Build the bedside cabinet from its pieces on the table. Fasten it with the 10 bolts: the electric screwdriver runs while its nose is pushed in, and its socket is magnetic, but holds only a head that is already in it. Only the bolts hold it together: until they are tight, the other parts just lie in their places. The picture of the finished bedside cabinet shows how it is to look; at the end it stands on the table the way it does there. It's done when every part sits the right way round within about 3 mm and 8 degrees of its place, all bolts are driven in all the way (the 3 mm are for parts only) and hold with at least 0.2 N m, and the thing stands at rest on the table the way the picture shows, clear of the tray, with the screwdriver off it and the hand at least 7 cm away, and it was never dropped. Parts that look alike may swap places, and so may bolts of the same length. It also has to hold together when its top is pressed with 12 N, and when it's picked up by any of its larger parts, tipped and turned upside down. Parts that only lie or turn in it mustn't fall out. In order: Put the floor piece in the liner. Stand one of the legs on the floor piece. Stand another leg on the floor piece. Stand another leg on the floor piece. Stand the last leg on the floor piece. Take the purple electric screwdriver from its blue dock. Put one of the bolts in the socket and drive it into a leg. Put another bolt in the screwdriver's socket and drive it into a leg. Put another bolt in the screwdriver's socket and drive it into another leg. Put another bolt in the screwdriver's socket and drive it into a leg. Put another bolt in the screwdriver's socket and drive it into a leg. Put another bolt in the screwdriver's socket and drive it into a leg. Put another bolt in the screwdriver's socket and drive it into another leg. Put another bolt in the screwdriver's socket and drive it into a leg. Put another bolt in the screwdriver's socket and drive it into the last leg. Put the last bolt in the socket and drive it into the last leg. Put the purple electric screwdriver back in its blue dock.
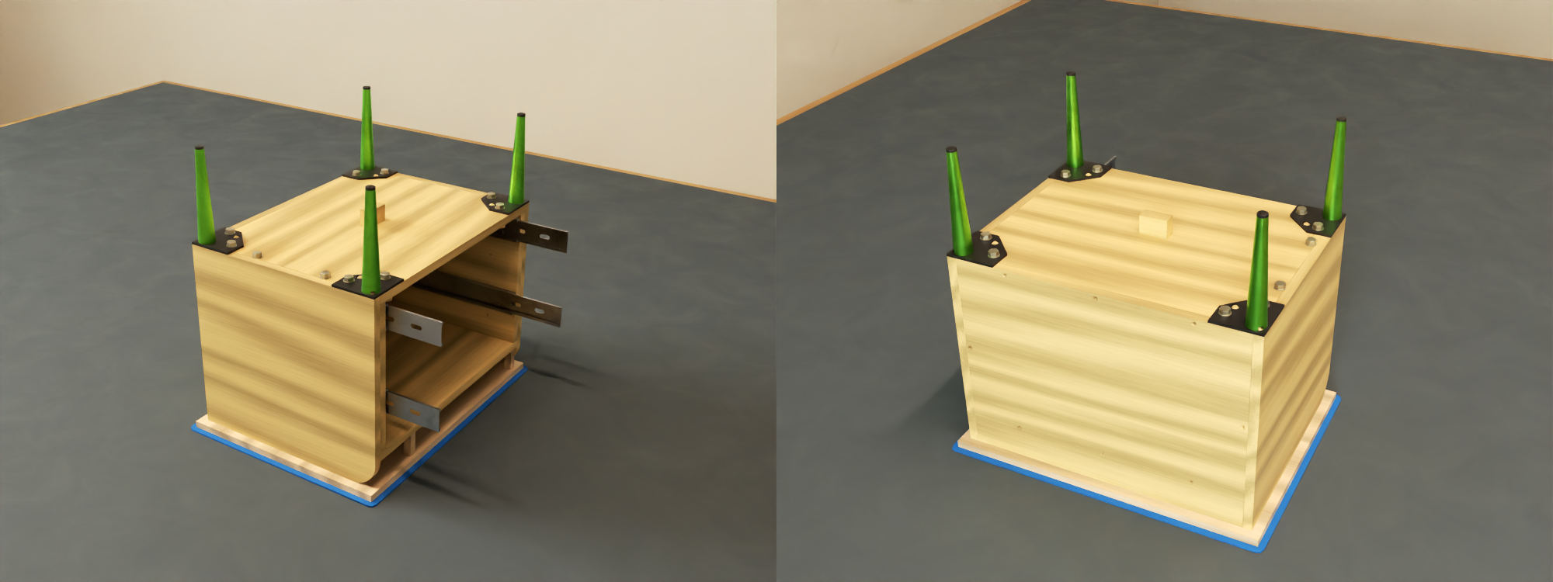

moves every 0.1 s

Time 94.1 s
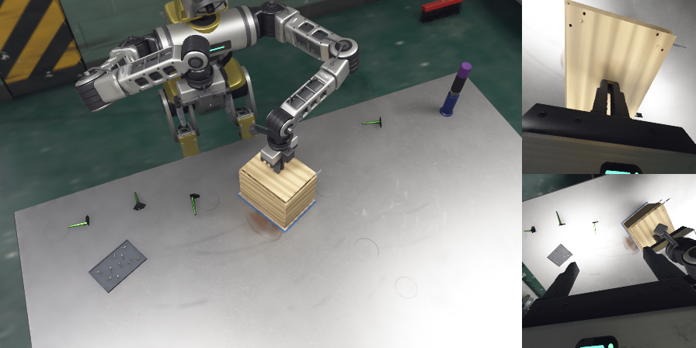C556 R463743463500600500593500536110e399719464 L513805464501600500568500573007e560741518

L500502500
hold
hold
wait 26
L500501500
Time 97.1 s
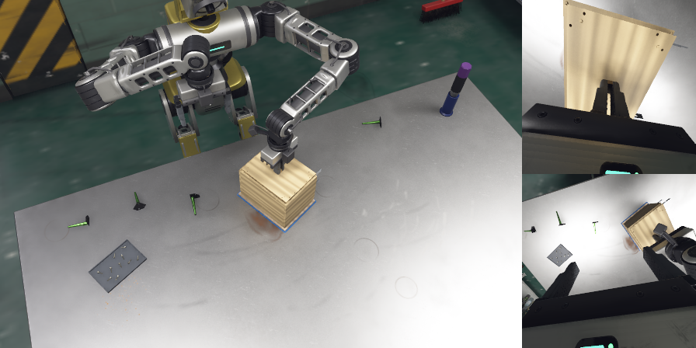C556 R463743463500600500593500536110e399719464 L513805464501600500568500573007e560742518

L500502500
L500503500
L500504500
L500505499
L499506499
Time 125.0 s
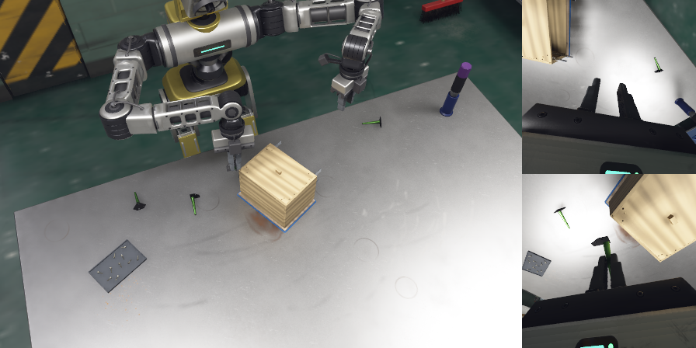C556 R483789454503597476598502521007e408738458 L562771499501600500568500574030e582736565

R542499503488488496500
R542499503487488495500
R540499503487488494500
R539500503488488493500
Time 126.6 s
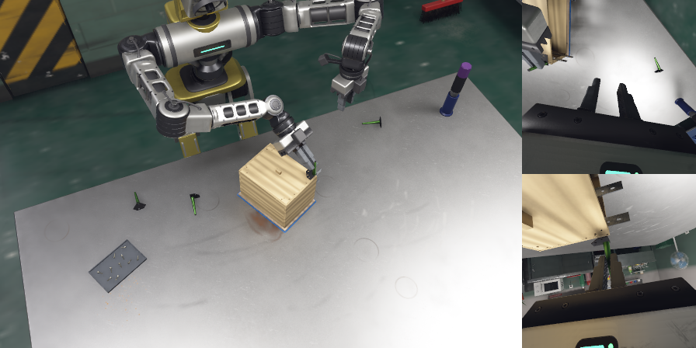C556 R539797460559559444569501573007e441746465 L562771499501600500568500574030e582736565

hold
R499501499
hold
hold
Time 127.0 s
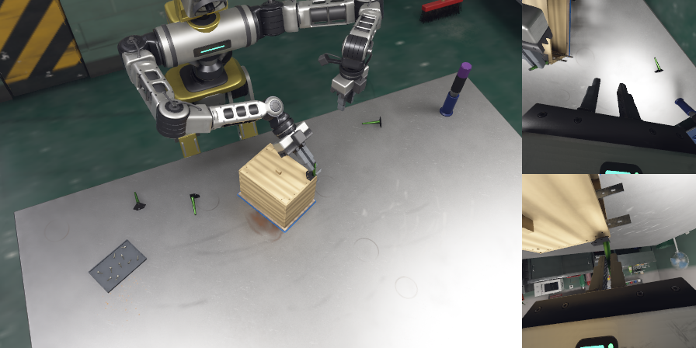C556 R539797460558559444569500573007e441747465 L562771499501600500568500574030e582736565

R500500500499500500500
hold
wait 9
R500501500
R501503501
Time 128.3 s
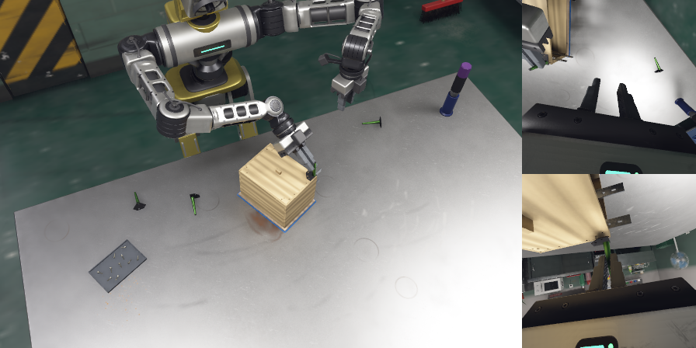C556 R539797460558559444569501573007e441747465 L562771499501600500568500574030e582736565

R502505502500500501500
R502504501
R501503500
R500503501
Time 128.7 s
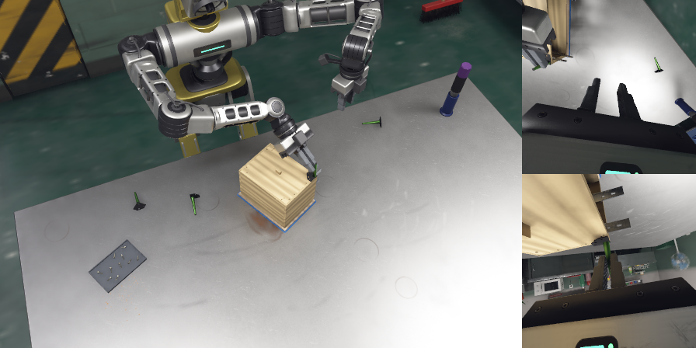C556 R539799460558559444569502572007e442748466 L562771499501600500568500574030e582736565

R500503501
hold
R500501500
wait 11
R500501500501500500519
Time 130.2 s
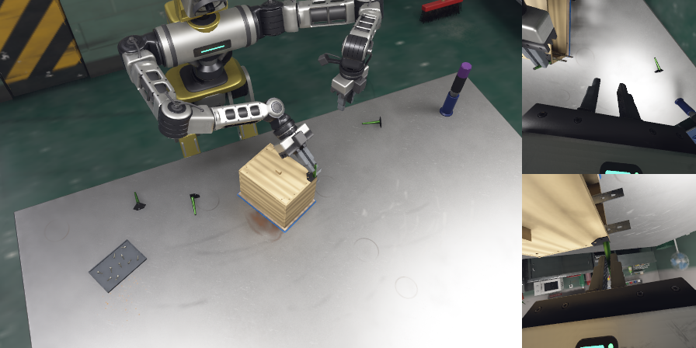C556 R539800460558559444569502573007e442748466 L562771499501600500568500574030e582736565

hold
hold
hold
R499498501
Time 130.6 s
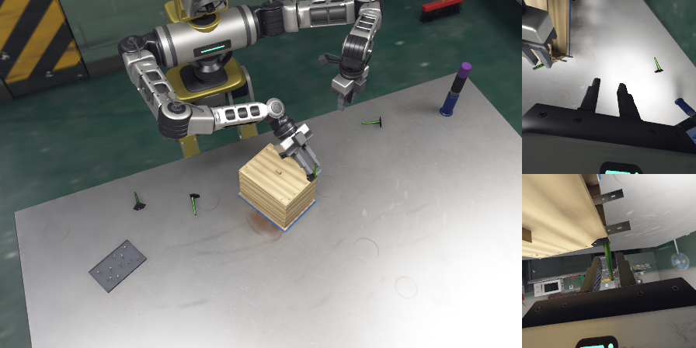C556 R539800460558559444569501573026e442749466 L562771499501600500568500574030e582736565

R495494505
R491490508
R488487510
R488486511
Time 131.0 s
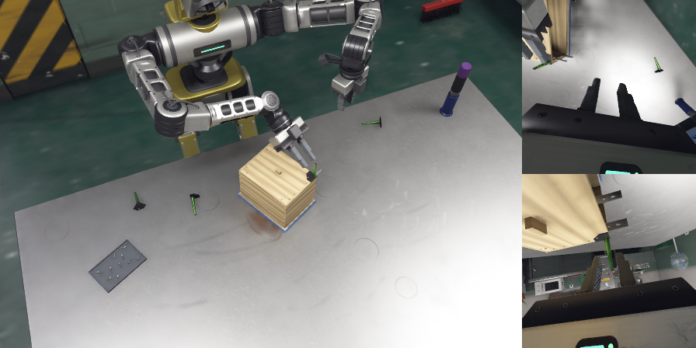C556 R536796463558559444569501573026e440746465 L562771499501600500568500574030e582736565

R488487511
R490489509
R494493505
R497497503
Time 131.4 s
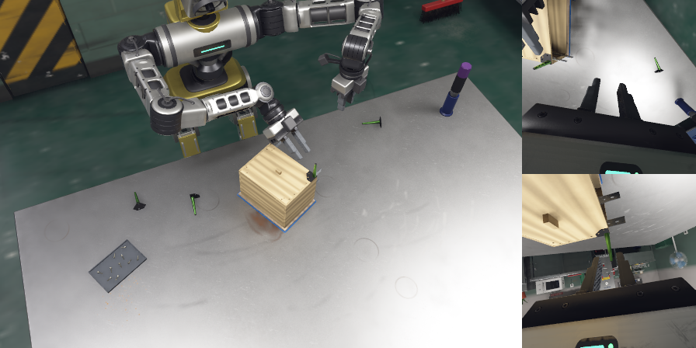C556 R531791467558559444569501573026e438742464 L562771499501600500568500574030e582736565

hold
R500499500
hold
hold
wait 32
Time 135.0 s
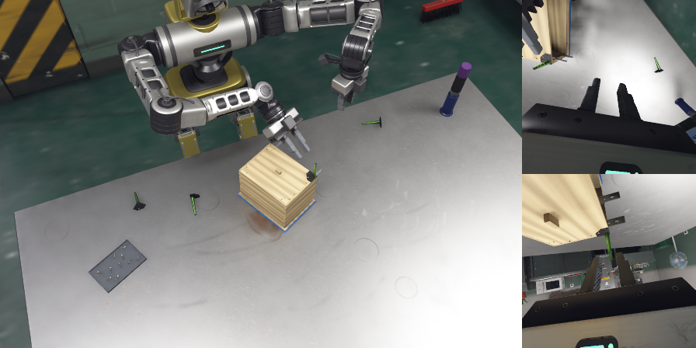C556 R531791467558559444569501573026e438742464 L562771499501600500568500574030e582736565

R498500500501500500500
R491499498506500502500
R482498495512501503500
R477497494515501504500
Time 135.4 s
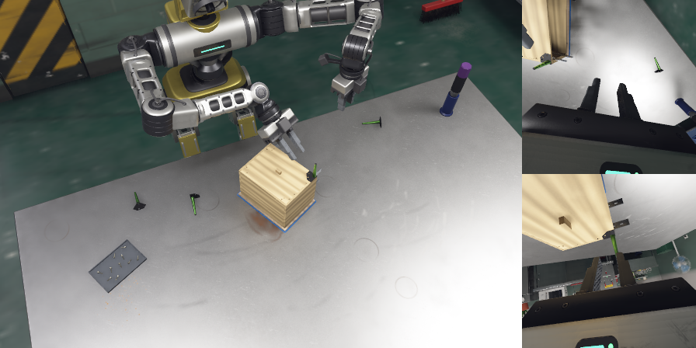C556 R526790466556567451570494572026e433741462 L562771499501600500568500574030e582736565

R475497494517501505508
R474498494517502505500
R473499494517502505500
R472499493516502505500
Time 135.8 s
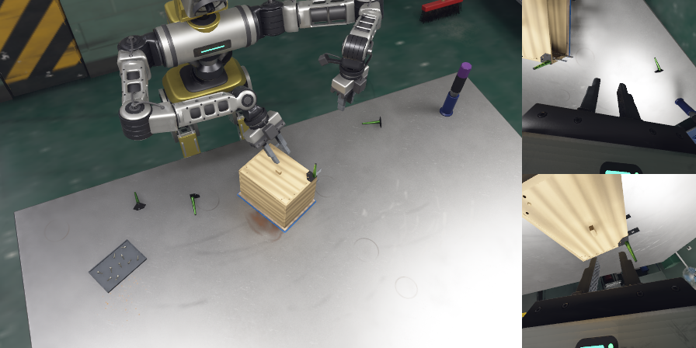C556 R514789464549582470572481566034e420740459 L562771499501600500568500574030e582736565

R470500492516503506500
R469502493516503507500
R469503493516503507500
R469504492516503507500
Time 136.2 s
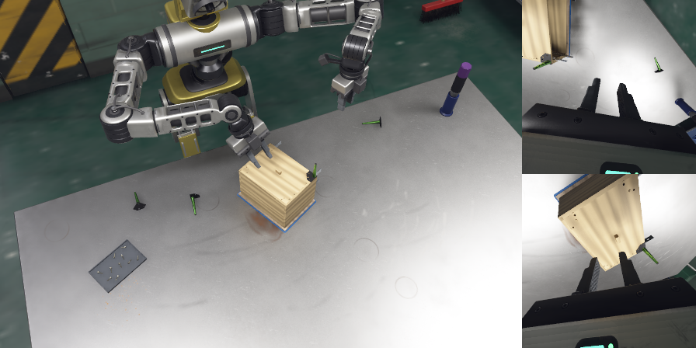C556 R500790461540591489577473557034e408742457 L562771499501600500568500574030e582736565

R468505491516503508500
R468507492515504509500
R468508492514504509500
R468510492514503509500
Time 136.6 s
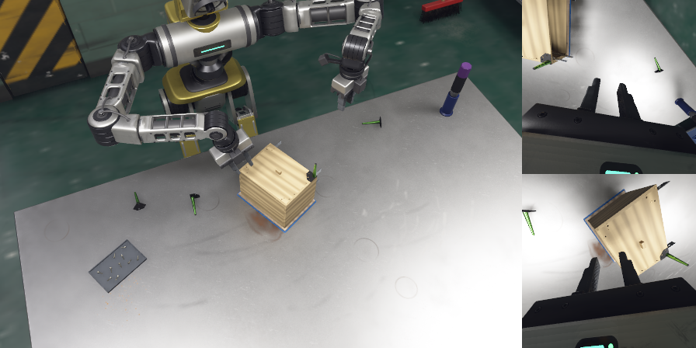C556 R485793457528596509584471546034e399745457 L562771499501600500568500574030e582736565

R468512492515503509500
R468514492514504510500
R468515492513504511500
R468517493514504511500
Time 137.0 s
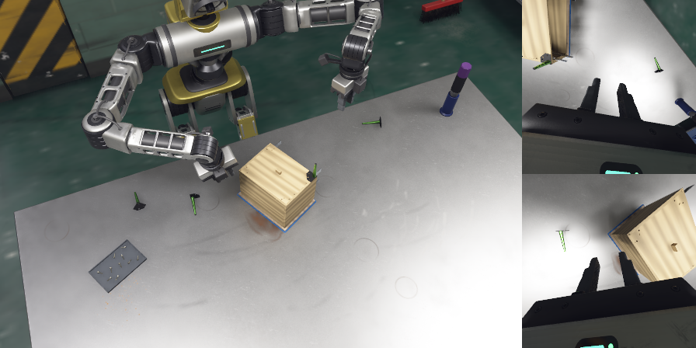C556 R471800454514595529590475535034e394748458 L562771499501600500568500574030e582736565

R469519493513503511500
R470521492513503512500
R471522492512503512500
R473526493512503512500e506509500
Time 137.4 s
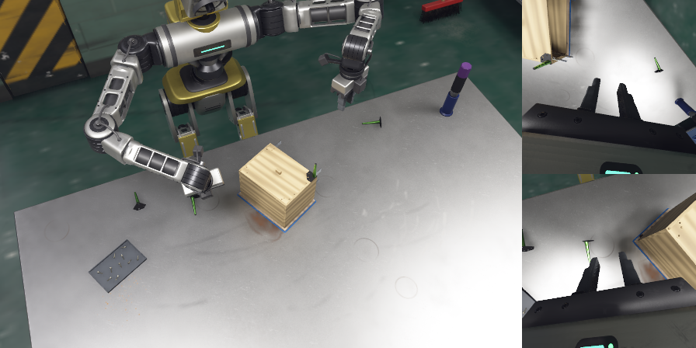C556 R458809450500588547595485526034e394753458 L562771499501600500568500574030e582736565

R473528493512503512500
R474529493511502512500
R477530495509502512500
R485529497506501508500
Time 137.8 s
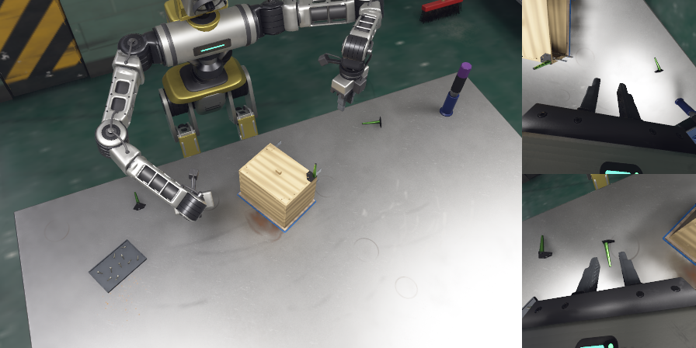C556 R447822448488578561598498521034e399760458 L562772499501600500568500574030e582735565

R492526498503501504500
R497517499501500502500
R499508500500500501500
R500503500
